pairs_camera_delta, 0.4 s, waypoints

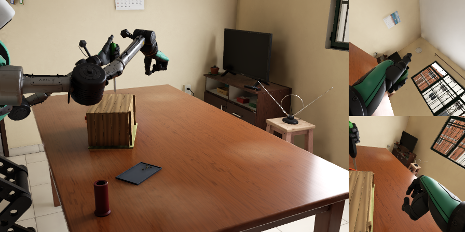R -91 -168 1442, -15 82 56, 54 -41 74, 0, tips 17 37 106, 18 58 108, 6 43 74, -10 40 66, -21 39 60. L -238 -324 1685, 96 -27 9, 20 43 -88, 0, tips 67 -95 79, 21 -37 82, 5 -28 71, -11 -29 70, -29 -44 76. Base. Camera 582, 0 -95 -30

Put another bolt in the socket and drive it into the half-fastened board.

R: position x=-1 y=+0 z=+0 rotation rx=+0.2 ry=+0.2 rz=-0.1 thumb thumb_x=+0 thumb_y=+0 thumb_z=+0 index index_x=+0 index_y=+0 index_z=+0 middle middle_x=+0 middle_y=+0 middle_z=-1 ring ring_x=+0 ring_y=+0 ring_z=-1 little little_x=+0 little_y=+0 little_z=+0 | L: position x=-2 y=+6 z=+1 rotation rx=+0.0 ry=-0.2 rz=+0.6 thumb thumb_x=-3 thumb_y=-2 thumb_z=+1 index index_x=+0 index_y=+0 index_z=-2 middle middle_x=+0 middle_y=-3 middle_z=-4 ring ring_x=+0 ring_y=-1 ring_z=-4 little little_x=+0 little_y=+0 little_z=-1 | base forward=+0 left=+0 turn_left=+0.0
